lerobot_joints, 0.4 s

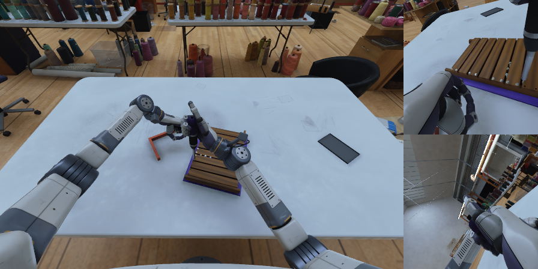R joints 12 10 -30 100 117 -29 -2, 491 82 267, -19 95 26, 97 14 19, 0, tips 67 95 78, 21 36 76, 5 35 74, -11 33 71, -29 45 71. L joints 50 22 -46 59 84 -73 -38, 606 96 55, -31 -17 -94, -49 87 0, 0, tips 18 -41 106, 20 -52 107, 7 -45 62, -10 -43 56, -22 -42 51. Torso joints 700. Base. Head 0 49. Camera 128 0 648, 65 0 -76, 0 -100 0
{"right_j1.pos": 12.5, "right_j2.pos": 10.0, "right_j3.pos": -29.9, "right_j4.pos": 99.8, "right_j5.pos": 116.6, "right_j6.pos": -29.4, "right_j7.pos": -1.7, "right_grip.pos": 0, "right_thumb_x.pos": 66.9, "right_thumb_y.pos": 95.4, "right_thumb_z.pos": 77.9, "right_index_x.pos": 21.1, "right_index_y.pos": 35.9, "right_index_z.pos": 76.5, "right_middle_x.pos": 4.9, "right_middle_y.pos": 35.4, "right_middle_z.pos": 74.5, "right_ring_x.pos": -11.1, "right_ring_y.pos": 33.5, "right_ring_z.pos": 70.8, "right_little_x.pos": -29.0, "right_little_y.pos": 44.7, "right_little_z.pos": 70.7, "left_j1.pos": 49.9, "left_j2.pos": 21.6, "left_j3.pos": -45.8, "left_j4.pos": 59.0, "left_j5.pos": 83.9, "left_j6.pos": -72.8, "left_j7.pos": -37.6, "left_grip.pos": 0, "left_thumb_x.pos": 18.0, "left_thumb_y.pos": -41.4, "left_thumb_z.pos": 105.6, "left_index_x.pos": 19.6, "left_index_y.pos": -52.5, "left_index_z.pos": 107.4, "left_middle_x.pos": 6.8, "left_middle_y.pos": -45.1, "left_middle_z.pos": 62.5, "left_ring_x.pos": -9.8, "left_ring_y.pos": -43.4, "left_ring_z.pos": 55.7, "left_little_x.pos": -21.7, "left_little_y.pos": -41.6, "left_little_z.pos": 50.7, "t1.pos": 700.1, "forward.pos": 0.0, "left.pos": 0.0, "turn_left.pos": 0.0, "pan.pos": 0.1, "tilt.pos": 49.4}

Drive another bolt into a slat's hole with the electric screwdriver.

{"right_j1.pos": 12.6, "right_j2.pos": 10.0, "right_j3.pos": -31.0, "right_j4.pos": 100.2, "right_j5.pos": 116.2, "right_j6.pos": -28.3, "right_j7.pos": -1.8, "right_grip.pos": 0, "right_thumb_x.pos": 64.2, "right_thumb_y.pos": 95.7, "right_thumb_z.pos": 79.7, "right_index_x.pos": 21.1, "right_index_y.pos": 35.8, "right_index_z.pos": 71.5, "right_middle_x.pos": 5.0, "right_middle_y.pos": 37.3, "right_middle_z.pos": 67.3, "right_ring_x.pos": -11.6, "right_ring_y.pos": 36.4, "right_ring_z.pos": 64.6, "right_little_x.pos": -29.0, "right_little_y.pos": 44.5, "right_little_z.pos": 69.4, "left_j1.pos": 49.9, "left_j2.pos": 21.7, "left_j3.pos": -45.8, "left_j4.pos": 59.2, "left_j5.pos": 83.9, "left_j6.pos": -72.8, "left_j7.pos": -37.5, "left_grip.pos": 0, "left_thumb_x.pos": 18.8, "left_thumb_y.pos": -46.3, "left_thumb_z.pos": 103.1, "left_index_x.pos": 20.1, "left_index_y.pos": -47.8, "left_index_z.pos": 105.0, "left_middle_x.pos": 6.8, "left_middle_y.pos": -45.1, "left_middle_z.pos": 62.4, "left_ring_x.pos": -9.9, "left_ring_y.pos": -43.0, "left_ring_z.pos": 55.7, "left_little_x.pos": -21.3, "left_little_y.pos": -41.3, "left_little_z.pos": 51.1, "t1.pos": 700.1, "forward.pos": 0.0, "left.pos": 0.2, "turn_left.pos": 0.0, "pan.pos": 0.2, "tilt.pos": 49.4}
